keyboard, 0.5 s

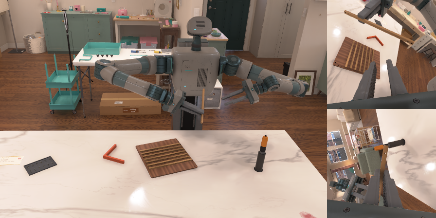R 208 683 1317, 91 41 1, -39 86 34, 8. L 359 676 1448, -91 42 -3, -32 -65 69, 24. Base. Camera 1775, 1 45 89, 100 -3 0

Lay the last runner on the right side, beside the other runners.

R> a88 f75 w52 i12 e11 j22 x8
